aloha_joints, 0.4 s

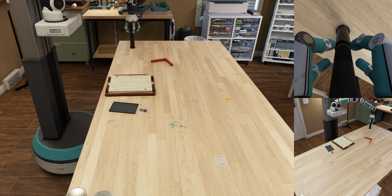R joints -52 69 51 0 61 158, 497 564 910, -1 -1 -100, -27 -96 1, 51, tips 0 -34 144, 31 -10 143, 19 27 144, -19 26 144, -31 -10 143. Torso joints 776. Base. Camera 685 -1567 1505, -2 86 -52, 100 3 0
[-0.910, 1.208, 0.886, 0.002, 1.058, 2.753, 0.32, 0.000, -0.034, 0.144, 0.031, -0.010, 0.143, 0.019, 0.027, 0.144, -0.019, 0.026, 0.144, -0.031, -0.010, 0.143, 0.776, 0.000, 0.000, 0.000]

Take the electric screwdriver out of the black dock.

[-0.910, 1.221, 0.884, 0.002, 1.045, 2.753, 0.42, 0.000, -0.041, 0.146, 0.039, -0.012, 0.146, 0.024, 0.033, 0.147, -0.024, 0.033, 0.147, -0.039, -0.012, 0.146, 0.776, 0.000, 0.000, 0.000]
